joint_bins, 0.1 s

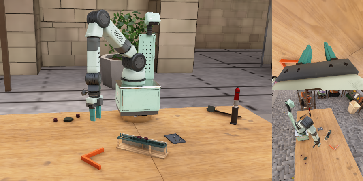R joints 63 41 15 132 -32 11 -70, 235 -286 102, 5 5 -100, -77 64 -1, 44. Camera 1820 -398 693, -94 20 -26, 20 98 3

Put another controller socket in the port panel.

143 130 132 129 132 127 126 118
